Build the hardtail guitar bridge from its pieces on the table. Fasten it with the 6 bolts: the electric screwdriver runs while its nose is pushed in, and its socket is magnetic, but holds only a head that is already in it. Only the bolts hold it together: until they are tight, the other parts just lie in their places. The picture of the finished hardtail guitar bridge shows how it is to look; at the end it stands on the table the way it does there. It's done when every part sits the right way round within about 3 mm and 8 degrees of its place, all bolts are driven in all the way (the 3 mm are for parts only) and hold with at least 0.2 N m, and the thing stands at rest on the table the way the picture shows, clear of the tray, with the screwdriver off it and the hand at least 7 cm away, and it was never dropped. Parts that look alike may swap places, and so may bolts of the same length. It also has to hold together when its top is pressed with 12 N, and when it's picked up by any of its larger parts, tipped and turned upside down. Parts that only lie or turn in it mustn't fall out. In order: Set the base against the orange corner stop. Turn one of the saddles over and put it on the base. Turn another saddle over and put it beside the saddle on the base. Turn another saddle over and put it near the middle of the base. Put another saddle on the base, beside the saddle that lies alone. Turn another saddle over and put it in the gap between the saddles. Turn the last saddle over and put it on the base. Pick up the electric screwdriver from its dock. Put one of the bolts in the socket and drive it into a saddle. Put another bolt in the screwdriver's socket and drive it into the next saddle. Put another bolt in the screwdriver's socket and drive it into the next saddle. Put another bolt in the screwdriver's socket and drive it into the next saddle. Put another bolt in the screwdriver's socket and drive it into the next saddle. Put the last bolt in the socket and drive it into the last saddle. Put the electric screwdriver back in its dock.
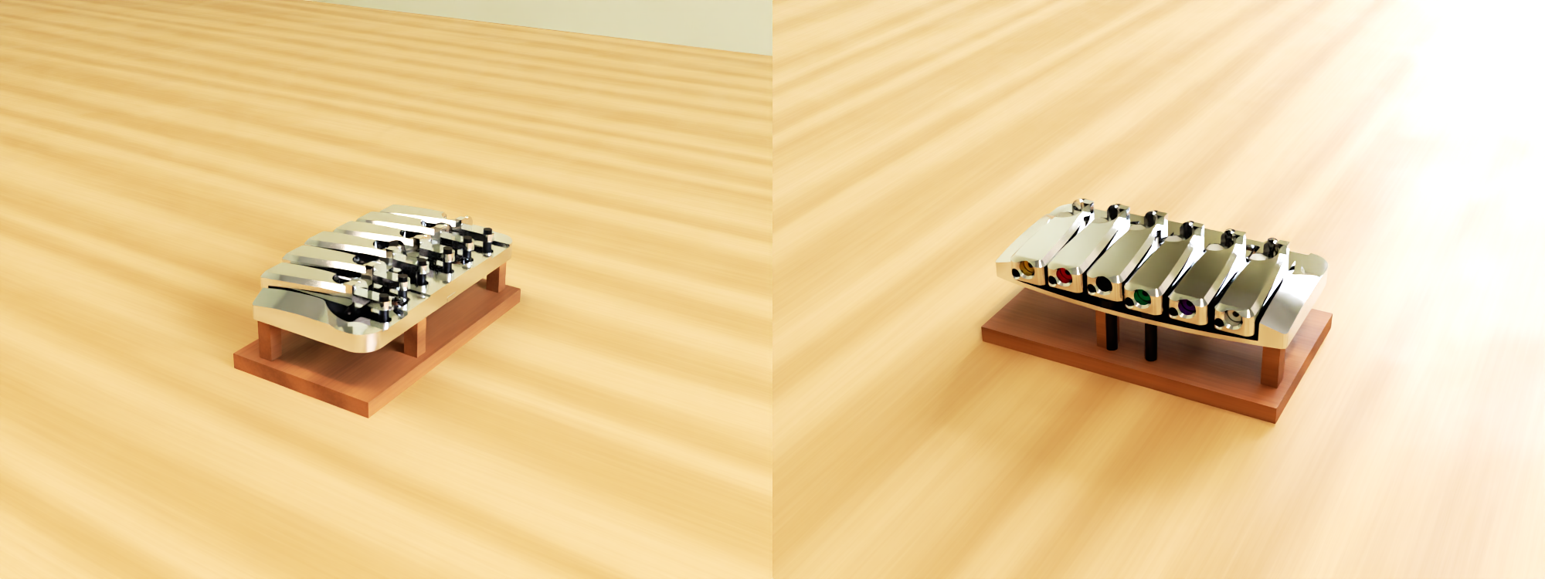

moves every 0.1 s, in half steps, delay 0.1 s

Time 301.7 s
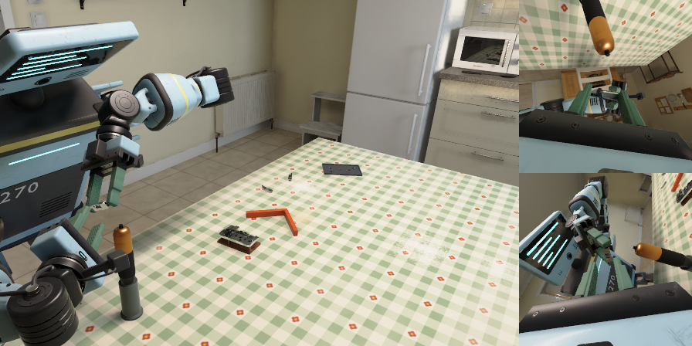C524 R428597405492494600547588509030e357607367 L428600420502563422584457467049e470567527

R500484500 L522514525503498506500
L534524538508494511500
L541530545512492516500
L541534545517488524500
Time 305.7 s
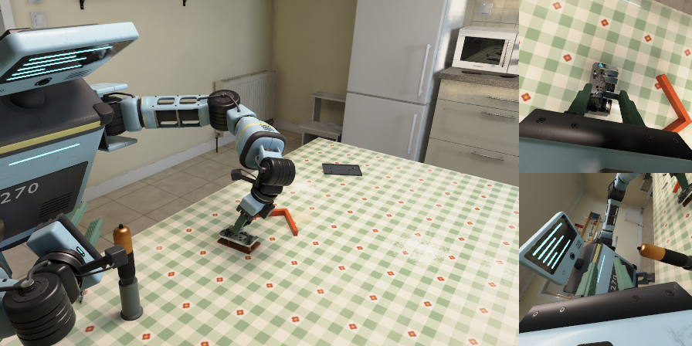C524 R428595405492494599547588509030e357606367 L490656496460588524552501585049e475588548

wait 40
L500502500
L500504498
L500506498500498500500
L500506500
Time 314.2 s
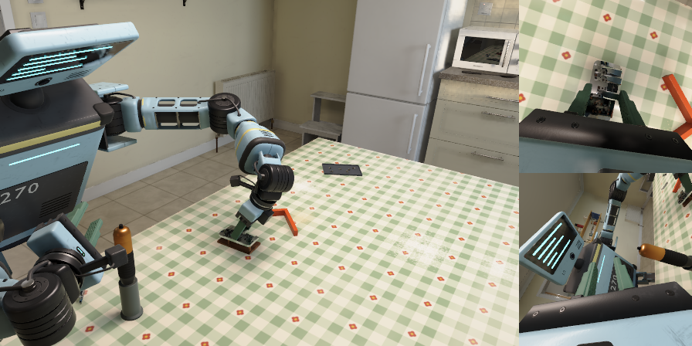C524 R428595406492494599547588509030e357606367 L489660496459588523551501586049e476590547

hold
hold
L498502500
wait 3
Le499534508
hold
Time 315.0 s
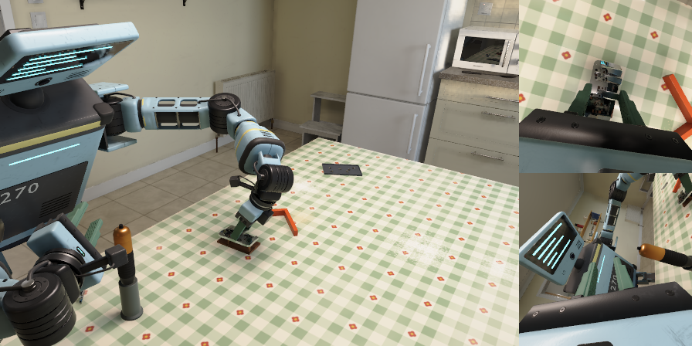C524 R428595405492494599547588509030e357605367 L489660496460588523551501586049e476593548

hold
hold
L500500500
L500500500500500500514
L500500500500500500507
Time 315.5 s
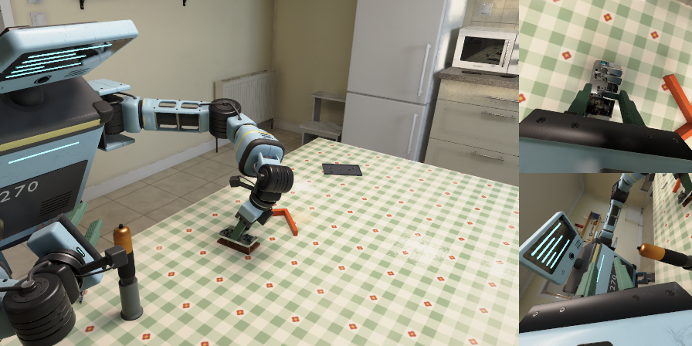C524 R428595405492494599547588509030e357605367 L489660496459588523551501586049e475594549

hold
hold
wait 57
L500498500
L500490500
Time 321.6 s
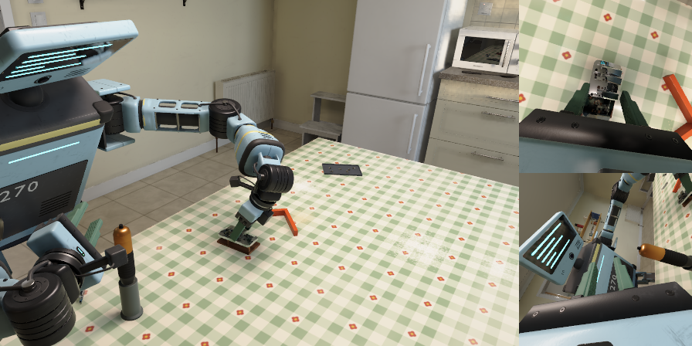C524 R428595405492494599547588509030e357605367 L489660496459588523551501586056e475594549

L500478498
L492464483500500498500
L481456462497500494474
L469470436490502487500
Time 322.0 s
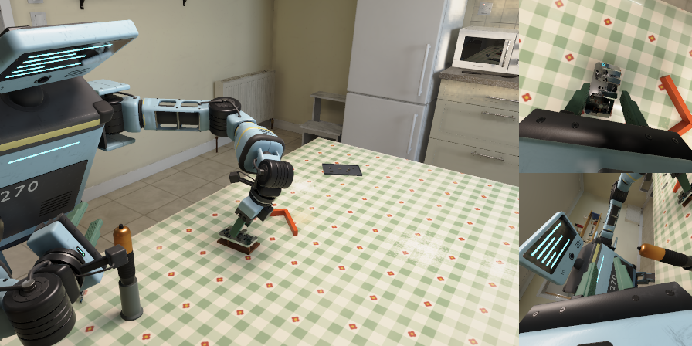C524 R428595406492494599547588509030e357605367 L488654493460589523551501586056e476592548

L462490416485502480500
L459504411482500472500e500488472
L461508413479500469500
L454510418477502469500
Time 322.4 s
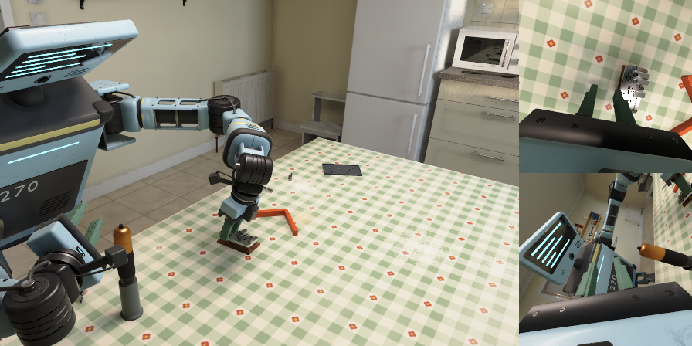C524 R428595405492494599547588509030e357605367 L479653473480597511552501585030e476589542

L445512425477502469500
L435512438477500469500e499490478
L427512452477500469500
L421514469479502469500
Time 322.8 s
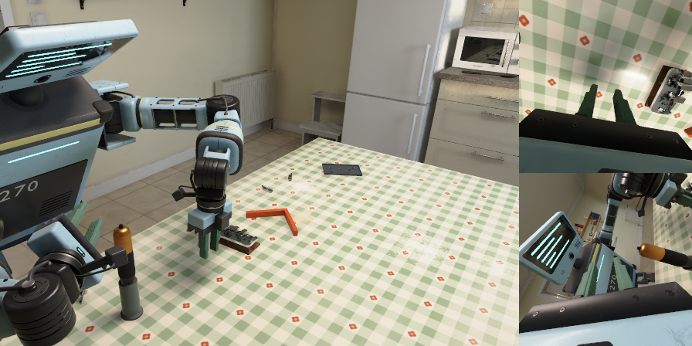C524 R428595405492494599547588509030e357606367 L468655460501600498553502585030e475588537

L416514479479502469500
L413518488479500469500
L414518490477500469500
L414516490479502469500
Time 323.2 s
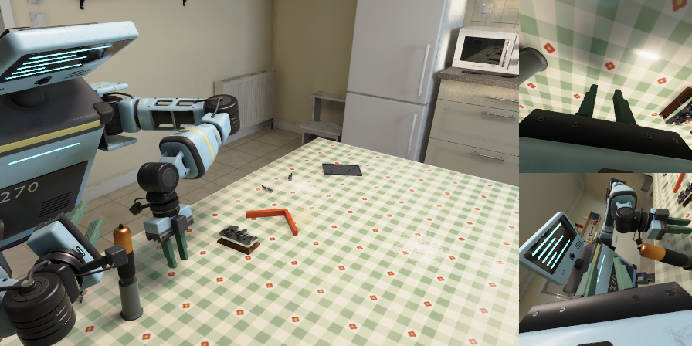C524 R428595405492494599547588509030e357605367 L449659456525595482555501584030e474588528

L413514488479500469500
L411512488479500469500
L412512490482500470500
L420512491487500478500e443526393
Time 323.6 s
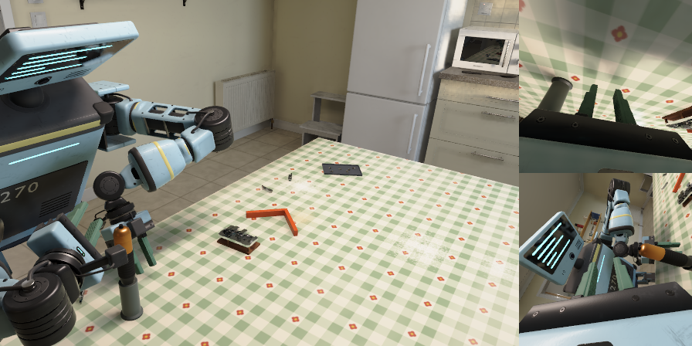C524 R428595405492494599547588509030e357605367 L428662453548581467556501583030e467595505

L430512494490500487500e443502407
L451510497495500493500e454488434
L468506502e470492460
L486502502
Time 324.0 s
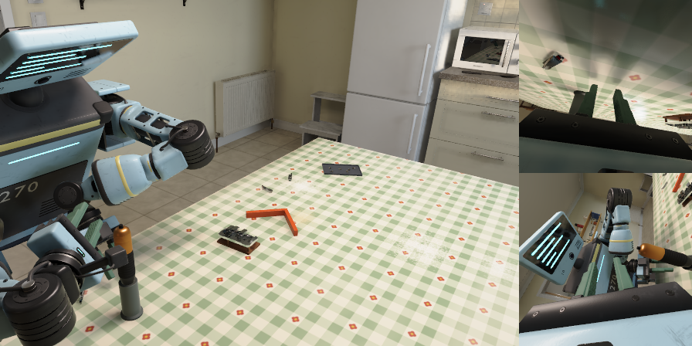C524 R428595405492494599547588509030e357605367 L417664452553576463556501583030e457594490

hold
hold
L500500500
hold
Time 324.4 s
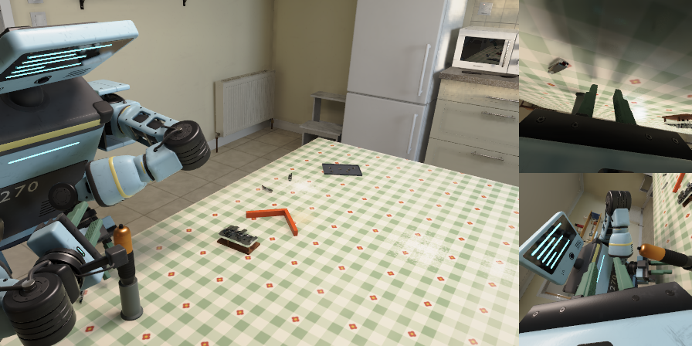C524 R428595405492494599547588509030e357605367 L416664452553577464556501583030e457594490

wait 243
L500498500
L500488500e497482496
L498480498500500502500e495466495
L493476493499494508500e498462498
L488476488500488516536
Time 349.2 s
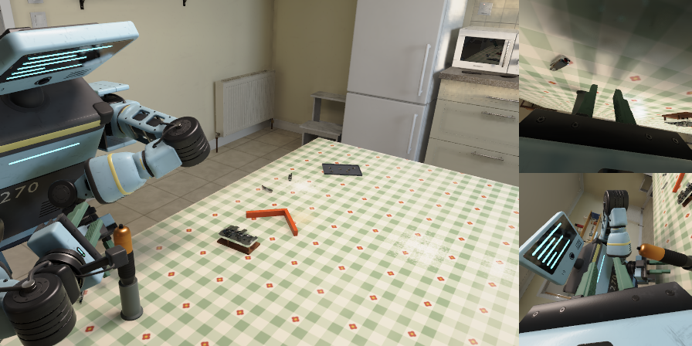C524 R428595405492494599547588509030e357605367 L416661452552577464556501583030e456589489

L486484486501482524500
L486494486504478528500
L486496484504474530500
L483498482504474528500
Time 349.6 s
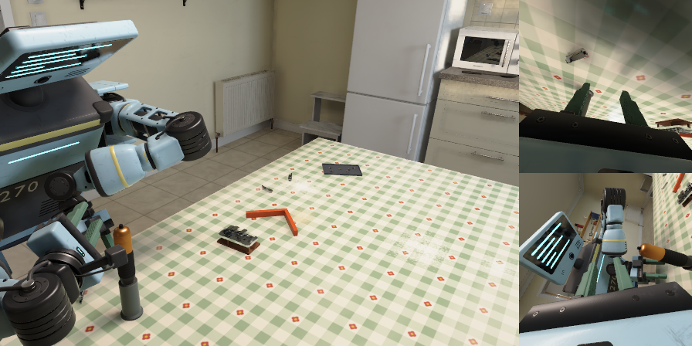C524 R428595405492494599547588509030e357605367 L412658448541587473539510592066e459590492

L484498484504474528500
L484500486506474527500
L484500486508474525500
L484500484508474525500
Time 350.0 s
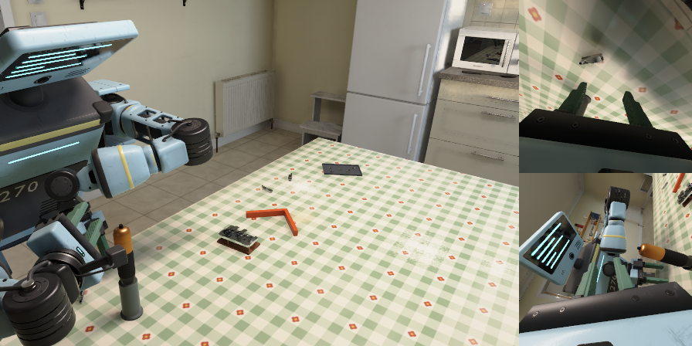C524 R428595406492494599547588509030e357605367 L409658445528594483521512597066e460595494

L482500484508472525500
L484500486509472523500
L482502484511472523500
L482502484513474520500
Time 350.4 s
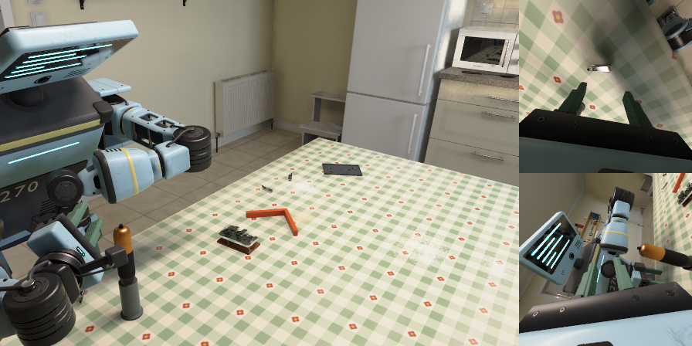C524 R428595406492494599547588509030e357605367 L405658442513599493498507600066e459600493

L484502484513476518500
L486504484510480515500
L490510485505486509500
L494516489
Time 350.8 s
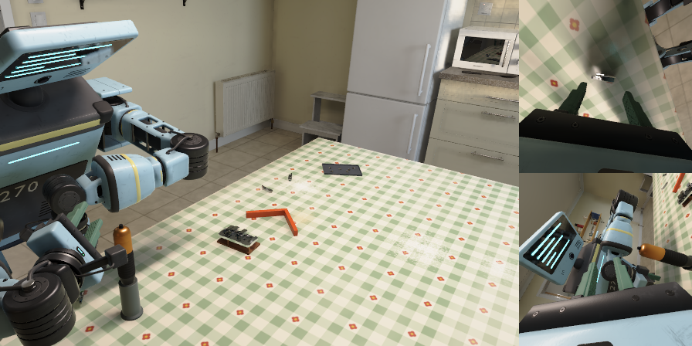C524 R428595405492494599547588509030e357605367 L402659438500600503480497598066e457603491

hold
L500504498500500500500
L500500500
hold
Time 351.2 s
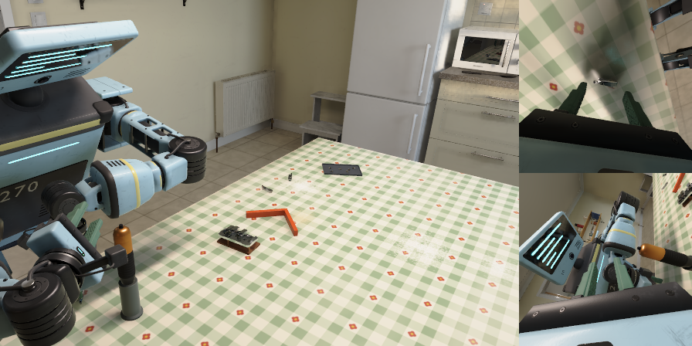C524 R428595405492494599547588509030e357605367 L402660437500600503480497598066e456604491

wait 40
L500506500
L500516500
L500526500
L498534500
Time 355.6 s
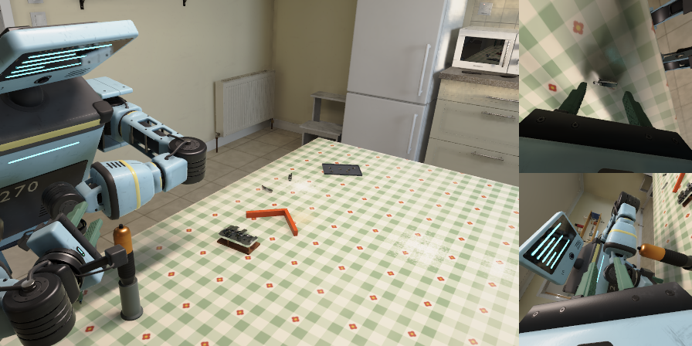C524 R428595405492494599547588509030e357605367 L402663437500600503480497598066e456606491

L498530500500502500500
L498520500
L500510500
hold
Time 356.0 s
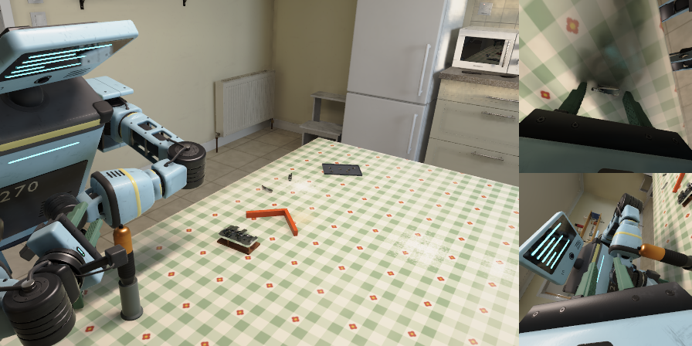C524 R428595405492494599547588509030e357605367 L401668437500600503481497598066e456608491

hold
L500500500500500500476
hold
hold
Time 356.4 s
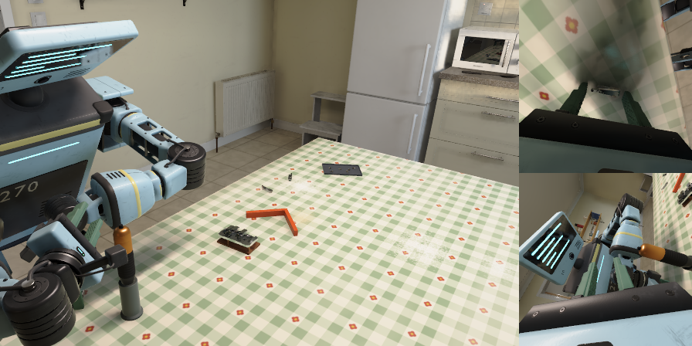C524 R428595405492494599547588509030e357605367 L401668437500600503480497598049e456608491

hold
hold
hold
L500500500500500500504
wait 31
L500494500
L502484500
L508470511
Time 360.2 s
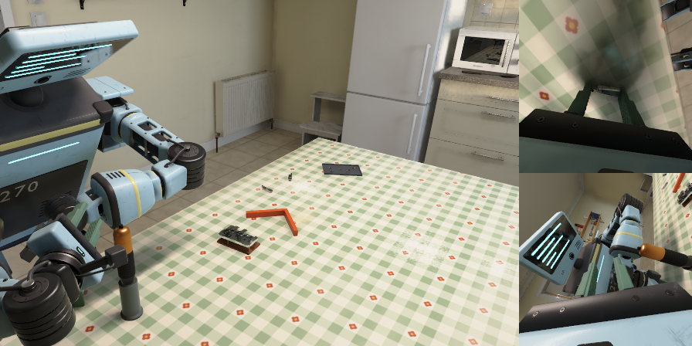C524 R428595405492494599547588509030e357605367 L402667437500600503480497598049e456608491

L514460528
L527458551500504502500
L540464571500512500500e547472564
L546472582500516500500
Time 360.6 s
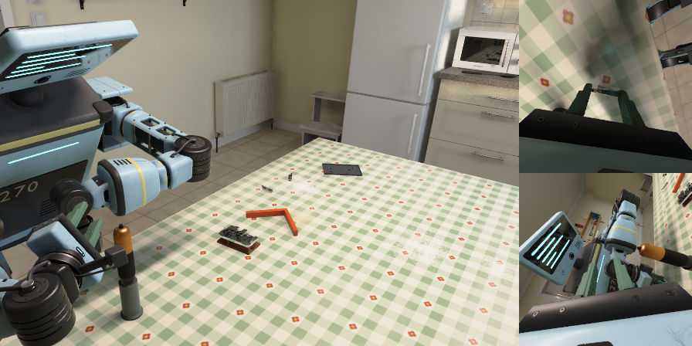C524 R428595405492494599547588509030e357605367 L407658448499600503484497599049e463602500

L548480584500518500500
L548484584500520502500
L548482584500522500500
L554482581500522500500
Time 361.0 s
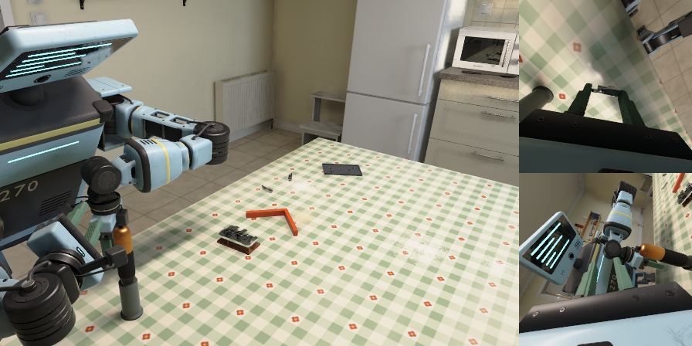C524 R428595405492494599547588509030e357605367 L417654466500600502499498600049e472599520

L563482574500522500500
L573486562500522500500e516480613
L580488553500522500500
L586492540500520500500
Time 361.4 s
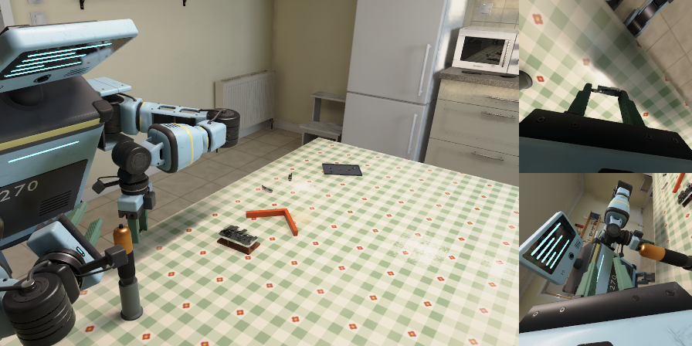C524 R428595405492494599547588509030e357604368 L432651480500600501516499599049e475596544

L593494529500520500500
L598494523498522498500
L600496518498522498500
L601498516500520498500
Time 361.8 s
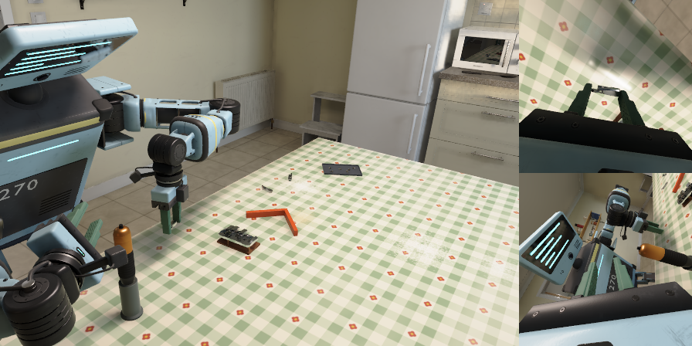C524 R428595405492494599547588509030e357604368 L453650486500600500531500595049e474595561

L601498514500520498500
L599498512498522498500
L599498512498522498500
L599502514500520498500
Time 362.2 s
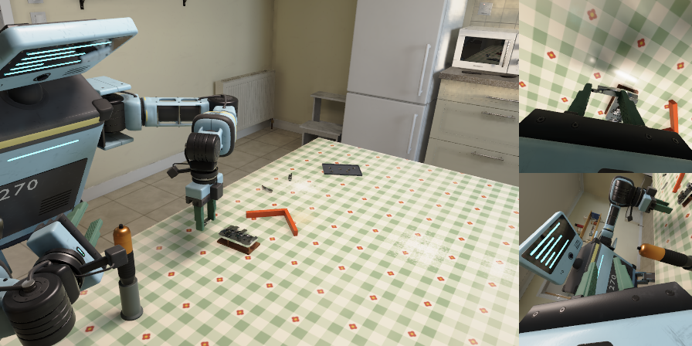C524 R428595405492494599547588509030e357604368 L475649490500600499546501589049e472594567

L599506514500516500500
L585516512500510500500
L562526509500506498500
L537530505e502504500
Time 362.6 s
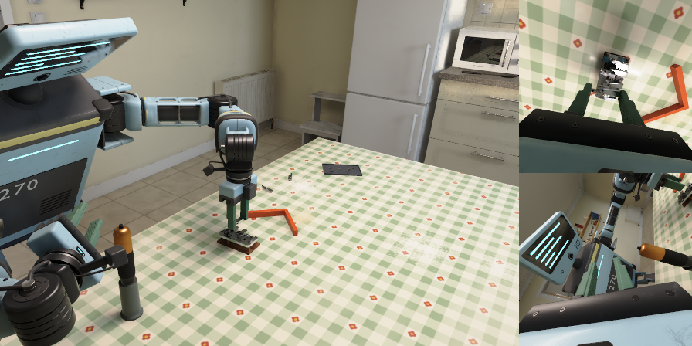C524 R428595405492494599547588509030e357604368 L493653493500600499553501585049e472596567

L514528502
L502516500
hold
hold
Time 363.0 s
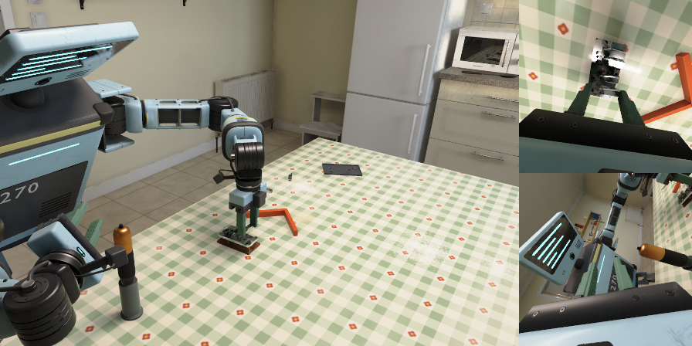C524 R428595405492494599547588509030e357605367 L495657493500600499553500585049e472596567

hold
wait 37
L500502500
L500506500
L500508500
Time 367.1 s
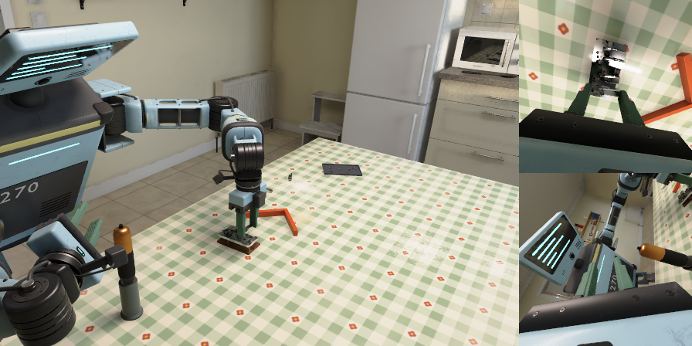C524 R428595405492494599547588509030e357606367 L495657493500600499553500585049e472597567

L500510498
L500508498
L500506500
L500506500
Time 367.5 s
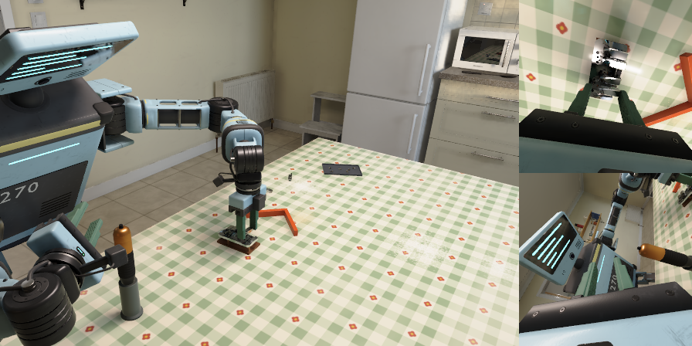C524 R428595405492494599547588509030e357606367 L495659493500600499553500585049e472597566

L500506500
L500504500
L500504500
L500506500
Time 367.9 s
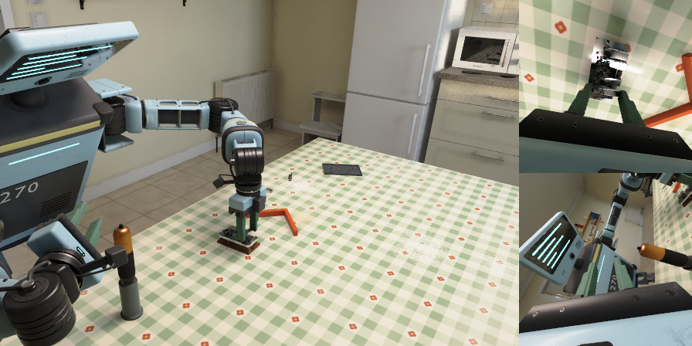C524 R428595405492494599547588509030e357606367 L495660493500600499553500585049e472598566

L500506500
L500504500
L500506500
L500506500
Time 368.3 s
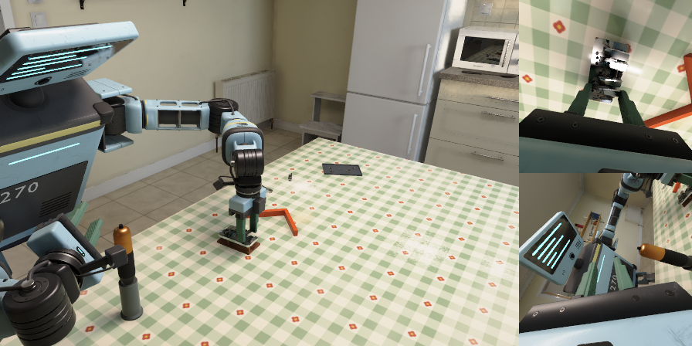C524 R428595405492494599547588509030e357606367 L495661493500600499553500585049e472598566

L500506500
L500500500
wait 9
L500498500
hold
hold
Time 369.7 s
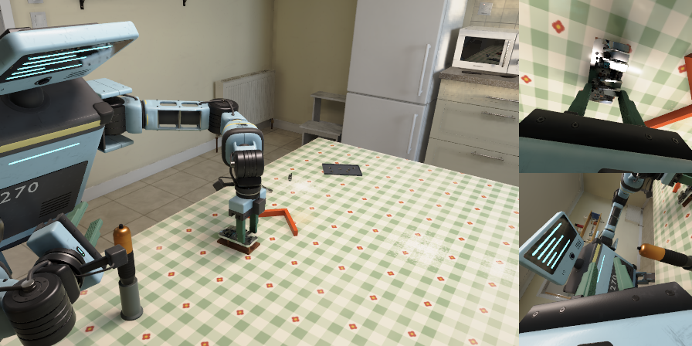C524 R428595405492494599547588509030e357606367 L495661493500600499553500585049e472598566

L498498500
L498498498
L498500498
hold
hold
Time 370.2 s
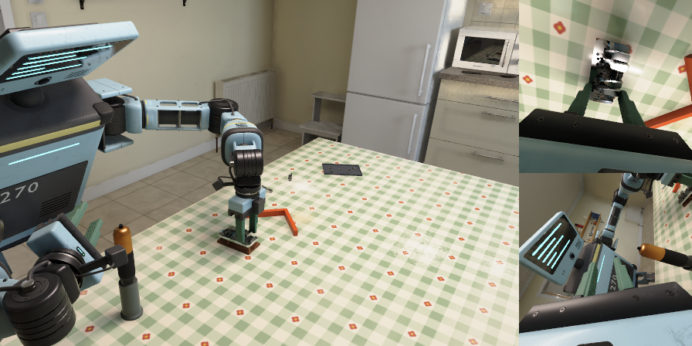C524 R428595405492494599547588509030e357606367 L494661493500600499553500585049e472598566

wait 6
L498500500
L498502498
hold
L500502500
hold
